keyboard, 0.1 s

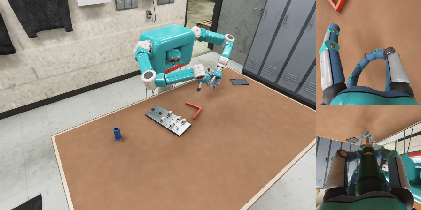R 325 650 1034, 43 65 63, -42 -48 77, 28, tips 0 -21 121, 22 0 122, 0 20 123, -19 0 122. L 445 818 1210, -37 78 -50, -80 0 60, 0, tips 0 5 111, 75 0 122, 0 -5 111, -76 0 122. Base. Camera 895, 0 65 76, 100 0 0

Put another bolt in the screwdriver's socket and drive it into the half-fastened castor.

R> d1 w1 x15 thumb 0 1 -1 ring 0 0 -1 L> a3 r1 s2 k1 e2 l1
